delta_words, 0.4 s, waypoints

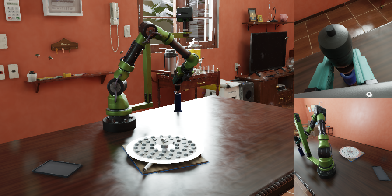R 173 280 1755, -30 61 73, 92 -1 39, 36. Camera 1228, -1 21 98, 100 3 0

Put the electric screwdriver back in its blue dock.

R down 11 away 1 tipaway 0 close 10
